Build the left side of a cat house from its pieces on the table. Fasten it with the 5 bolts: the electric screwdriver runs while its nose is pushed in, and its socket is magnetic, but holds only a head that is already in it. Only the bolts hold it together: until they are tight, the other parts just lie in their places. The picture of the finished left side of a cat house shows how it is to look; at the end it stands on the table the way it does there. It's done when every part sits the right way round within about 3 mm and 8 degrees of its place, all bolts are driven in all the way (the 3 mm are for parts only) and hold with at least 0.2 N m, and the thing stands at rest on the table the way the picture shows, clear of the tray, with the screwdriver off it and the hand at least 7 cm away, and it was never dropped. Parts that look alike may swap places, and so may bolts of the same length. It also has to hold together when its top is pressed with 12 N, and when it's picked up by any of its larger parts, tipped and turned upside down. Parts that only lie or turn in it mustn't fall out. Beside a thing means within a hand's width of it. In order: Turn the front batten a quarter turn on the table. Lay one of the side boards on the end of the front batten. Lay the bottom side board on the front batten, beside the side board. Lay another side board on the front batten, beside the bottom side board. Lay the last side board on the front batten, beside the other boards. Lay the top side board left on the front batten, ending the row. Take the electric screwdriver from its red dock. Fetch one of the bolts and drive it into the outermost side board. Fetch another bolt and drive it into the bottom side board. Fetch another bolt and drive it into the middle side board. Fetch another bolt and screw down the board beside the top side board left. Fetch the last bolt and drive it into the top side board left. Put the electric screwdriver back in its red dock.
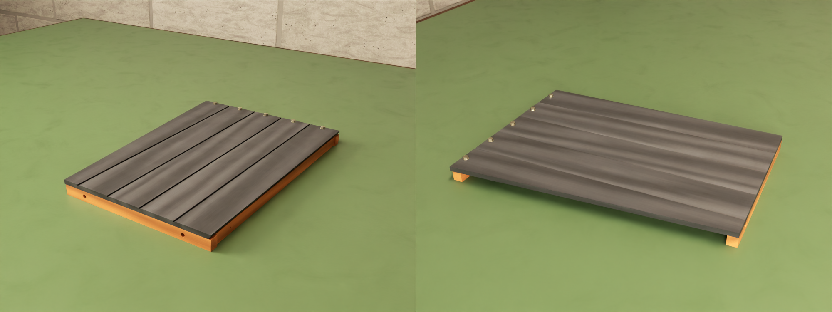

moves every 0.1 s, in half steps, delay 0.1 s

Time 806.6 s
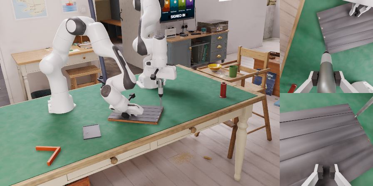C522 R479687632547576545581482444012e412554663 L522645648500600500413500549030e513532748

hold
hold
hold
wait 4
L500500500
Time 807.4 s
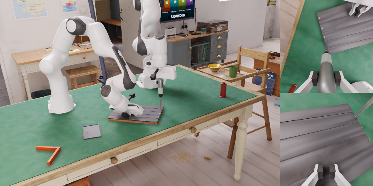C522 R479687632547576545581482444012e412554663 L522645648500600499413501549030e513532749

L500502500
L500506500
L500508500
L500508500
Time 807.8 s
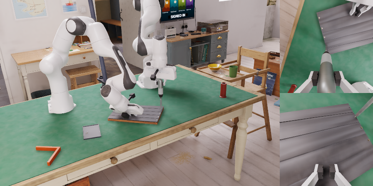C522 R479687632547576545581482444012e412554663 L522646648500600499413501549030e513532748

L500506500
L499508502
hold
L500506500
